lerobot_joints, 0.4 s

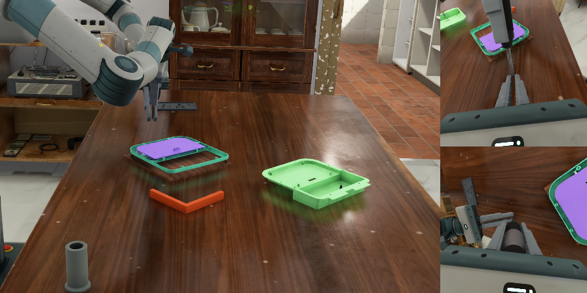R joints 55 28 -71 117 -108 76 86, 463 34 141, -9 49 -87, -13 -87 -48, 35. L joints 51 55 -90 119 -109 28 -23, 451 96 56, 12 -73 -67, -99 -16 0, 9. Torso joints 762. Base. Camera 567 -1876 654, 5 94 -33, 100 -4 4
{"right_j1.pos": 54.7, "right_j2.pos": 28.0, "right_j3.pos": -70.6, "right_j4.pos": 117.2, "right_j5.pos": -107.7, "right_j6.pos": 76.1, "right_j7.pos": 86.4, "right_grip.pos": 28, "left_j1.pos": 50.6, "left_j2.pos": 55.1, "left_j3.pos": -90.2, "left_j4.pos": 119.3, "left_j5.pos": -109.4, "left_j6.pos": 28.1, "left_j7.pos": -23.1, "left_grip.pos": 7, "t1.pos": 761.8, "forward.pos": 0.0, "left.pos": 0.0, "turn_left.pos": 0.0}

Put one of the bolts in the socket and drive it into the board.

{"right_j1.pos": 54.7, "right_j2.pos": 28.1, "right_j3.pos": -70.6, "right_j4.pos": 117.3, "right_j5.pos": -107.7, "right_j6.pos": 76.1, "right_j7.pos": 86.4, "right_grip.pos": 20, "left_j1.pos": 50.5, "left_j2.pos": 55.2, "left_j3.pos": -91.2, "left_j4.pos": 118.2, "left_j5.pos": -108.1, "left_j6.pos": 26.8, "left_j7.pos": -25.2, "left_grip.pos": 3, "t1.pos": 762.2, "forward.pos": 0.1, "left.pos": -0.1, "turn_left.pos": 0.0}
